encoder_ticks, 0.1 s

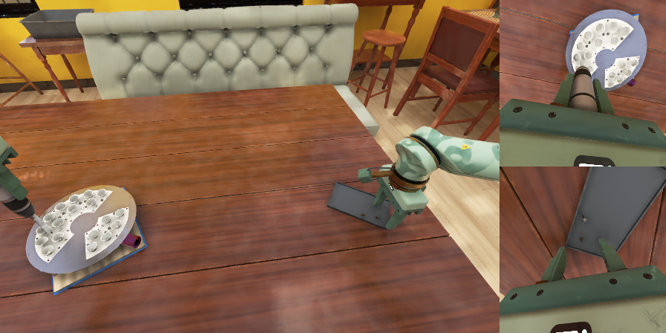R joints 88 66 -101 99 -126 83 -75, 468 -393 787, 0 -5 -100, 100 -4 0, 56. L joints 89 63 -73 91 124 -118 -113, 522 403 938, 1 0 -100, 0 -100 0, 32. Torso joints 266. Base. Head -8 46. Camera 176 -11 1302, 69 -10 -72, -14 -99 0
3050,2797,895,3178,616,2997,1193,56,3058,2762,1214,3081,3460,706,759,32,266,0,0,2048,1957,2567

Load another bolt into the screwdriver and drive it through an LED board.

3050,2798,895,3179,616,2997,1193,56,3057,2768,1215,3087,3458,709,759,22,266,0,0,2048,1957,2567
